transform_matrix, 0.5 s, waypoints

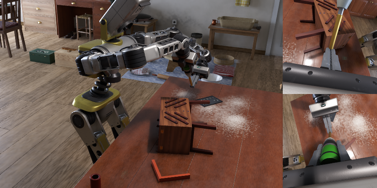R 402 141 310, 0 58 -81, 100 0 0, 37. L 402 235 189, 0 -82 -57, -100 0 0, 2. Base. Camera 987 -1352 885, -45 79 -41, 86 50 2
right matrix: -0.002 1.000 0.001 0.402 0.812 0.001 0.584 0.141 0.584 0.001 -0.812 0.310; gripper: 0.037
left matrix: 0.003 -1.000 -0.001 0.402 -0.572 -0.001 -0.820 0.235 0.820 0.003 -0.572 0.189; gripper: 0.002
base: 0.000 0.000 0.000

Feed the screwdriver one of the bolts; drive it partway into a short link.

right matrix: 0.000 1.000 0.000 0.402 0.812 0.000 0.583 0.137 0.583 0.000 -0.812 0.315; gripper: 0.000
left matrix: 0.000 -1.000 0.000 0.402 -0.561 0.000 -0.828 0.232 0.828 0.000 -0.561 0.193; gripper: 0.000
